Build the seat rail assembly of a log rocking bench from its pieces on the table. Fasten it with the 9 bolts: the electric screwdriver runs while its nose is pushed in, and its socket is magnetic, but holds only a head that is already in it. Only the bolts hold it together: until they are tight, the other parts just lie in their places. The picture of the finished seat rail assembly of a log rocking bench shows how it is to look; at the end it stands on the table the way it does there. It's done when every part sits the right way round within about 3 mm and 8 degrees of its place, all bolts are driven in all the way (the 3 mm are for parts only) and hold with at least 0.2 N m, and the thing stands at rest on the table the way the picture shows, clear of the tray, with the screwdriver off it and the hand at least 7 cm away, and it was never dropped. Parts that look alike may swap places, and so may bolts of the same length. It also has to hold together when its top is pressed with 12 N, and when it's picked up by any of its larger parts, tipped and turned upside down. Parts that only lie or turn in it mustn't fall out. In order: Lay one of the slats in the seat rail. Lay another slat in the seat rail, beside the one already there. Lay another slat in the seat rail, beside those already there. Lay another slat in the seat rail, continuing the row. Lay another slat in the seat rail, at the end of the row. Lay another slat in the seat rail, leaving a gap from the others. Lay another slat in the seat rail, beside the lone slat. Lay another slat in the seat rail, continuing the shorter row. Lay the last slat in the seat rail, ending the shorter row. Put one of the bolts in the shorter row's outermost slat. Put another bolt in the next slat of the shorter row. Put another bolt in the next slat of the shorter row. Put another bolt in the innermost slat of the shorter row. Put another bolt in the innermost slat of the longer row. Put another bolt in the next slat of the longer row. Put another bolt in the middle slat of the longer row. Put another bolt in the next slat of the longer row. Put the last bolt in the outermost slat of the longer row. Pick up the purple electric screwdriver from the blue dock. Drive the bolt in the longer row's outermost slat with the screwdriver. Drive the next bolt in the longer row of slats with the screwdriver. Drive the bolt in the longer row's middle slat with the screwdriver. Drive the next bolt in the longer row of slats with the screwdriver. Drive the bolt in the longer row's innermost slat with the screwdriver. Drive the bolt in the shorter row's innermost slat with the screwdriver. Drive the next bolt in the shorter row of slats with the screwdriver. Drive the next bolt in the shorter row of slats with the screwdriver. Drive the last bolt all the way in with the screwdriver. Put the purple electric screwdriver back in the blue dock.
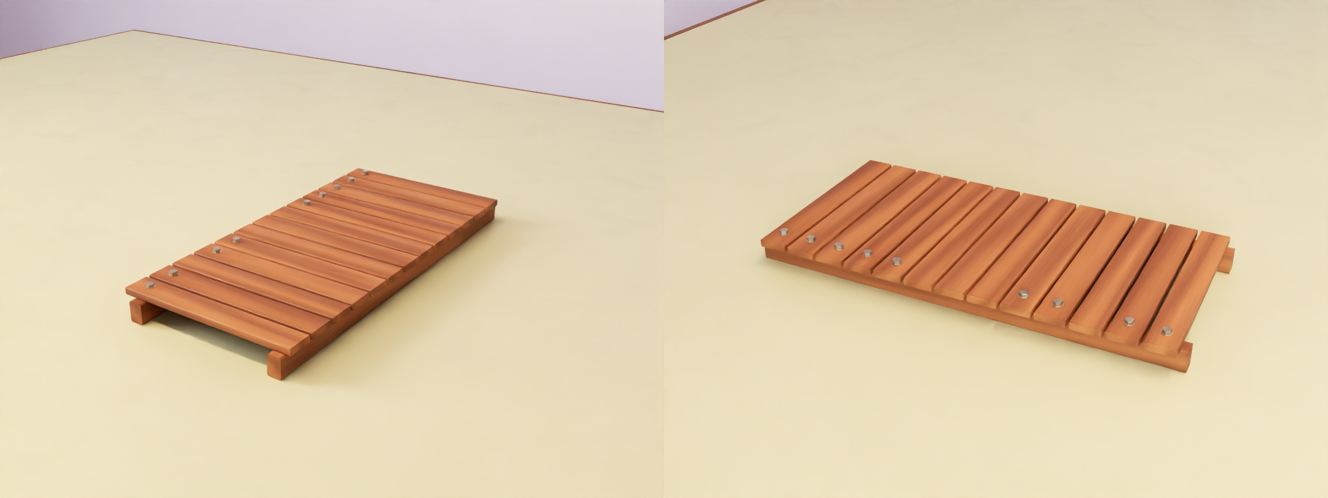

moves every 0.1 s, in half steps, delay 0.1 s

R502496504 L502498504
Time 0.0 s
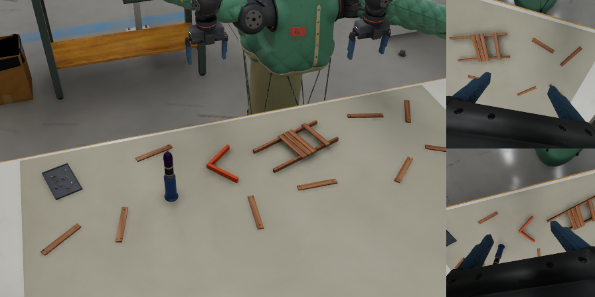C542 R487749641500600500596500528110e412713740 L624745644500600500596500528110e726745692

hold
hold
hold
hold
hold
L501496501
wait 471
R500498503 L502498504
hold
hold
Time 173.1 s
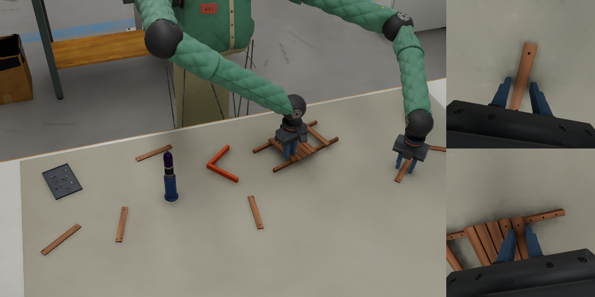C542 R562829606503600497417500445020e455703605 L665834593500600500583500445036e672758719

hold
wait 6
R499498501500500500515 L497496503500500500479
R499498501500500500505
L499496501
R496496502
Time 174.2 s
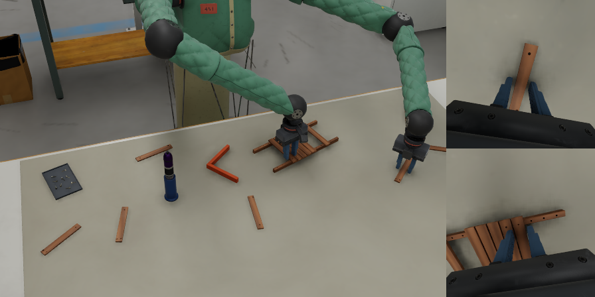C542 R563829606503600497417500445035e455703605 L665834593500600500583500445021e672758719

hold
hold
hold
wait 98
R500484503503500497500 L499482501
R501462501505502494500 L499456501
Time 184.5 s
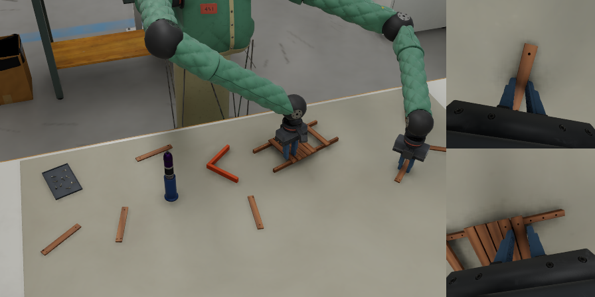C542 R562829606503600497417500445025e455703605 L665834593500600500583500445020e672758719

R504436501515508484511e456506492 L490426499495506506500e501482496
R507416501529516469500 L476406499485516516500
R510404495540522460500 L458398501474524525500
R512404487545524460500 L439404503467528529500
R518404475548522460500 L428408507463532531500e514500546
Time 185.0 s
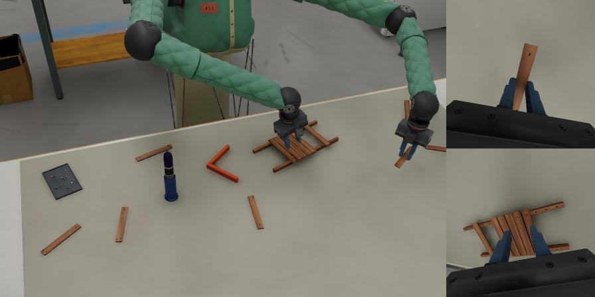C542 R565812606523596514414527456036e436705603 L660816593489599490577502437020e675753725

R517410467551520460500 L418414511460530531500
R516412460554520463500 L413418514459528530500
R517414456554516466500 L410422517458528527500
R520412453556514467500 L410420517456528524500
R520412453558514467500 L413418517453526524500e506516538
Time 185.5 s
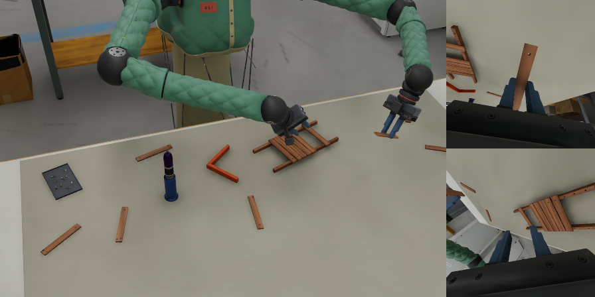C542 R570788597557568546425566494036e416728602 L639793596459584464557493418020e680753741

R518410454558512467500 L413418517450524524500
R518408457558508470500 L413418517450520521500
R529414469557504471500 L411418519448518520500
R546424491556502473500 L410414520447516519500e496532519
R551448512542500479500 L413418517447514519500
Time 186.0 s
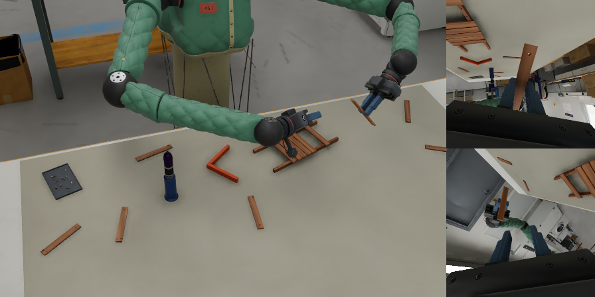C542 R576764585574520564446575539036e419750603 L616772600435551444544464417020e682756754

R543474524522500488500e554536504 L411420513445512517500
R529492522 L410430503447508516500
L413440493451504514500
R500498503 L426460483461502513500e466586452
L444478475473502508500
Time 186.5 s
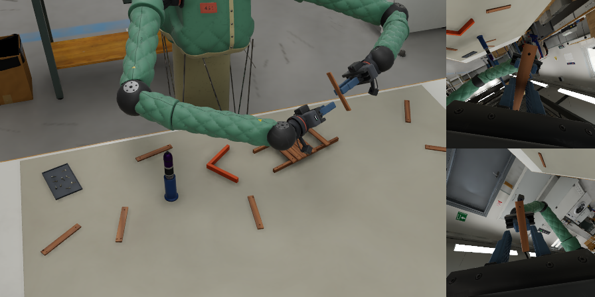C542 R586757589575500566453571553036e428758604 L593753602425512435544435438020e678769753

L465490479486500503500
hold
L493498502499500501500
hold
R496496502
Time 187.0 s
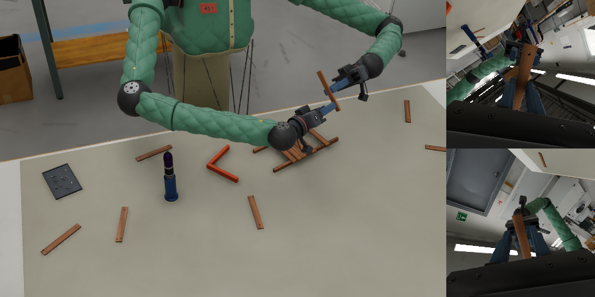C542 R586758589575500566453571553036e428758604 L585750598425500434546430446020e674778747

L497496500
hold
hold
hold
hold
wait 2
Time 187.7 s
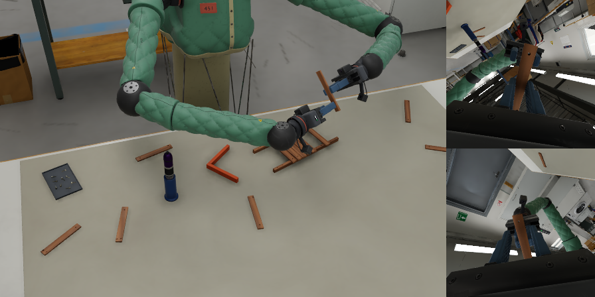C542 R586757588575500566454571553036e428758604 L585750598424500434546430446020e674779747

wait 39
R505496510
R515494519
R521494522
R518494519
R507496512
